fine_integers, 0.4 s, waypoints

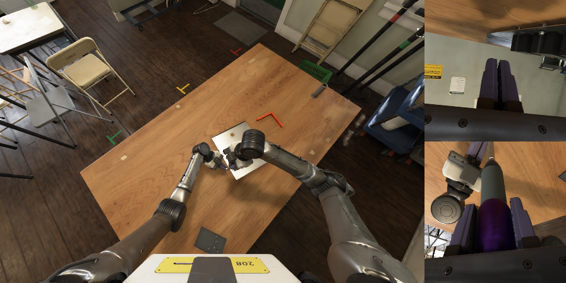R 355 -86 291, -10 24 -97, -95 -32 1, 36. L 371 -65 71, -42 -72 -55, 86 -51 0, 2. Base. Head 0 69. Camera 216 0 883, 36 0 -93, 0 -100 0
35498,-8627,29148,-24249,17363,3311,3599,37121,-6464,7127,20984,12006,-11278,168,0,0,0,19,12000

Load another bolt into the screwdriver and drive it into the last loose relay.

35676,-8348,29220,-24250,17341,3301,10,36850,-6811,7128,20978,12013,-11288,29,1,-1,0,27,12000
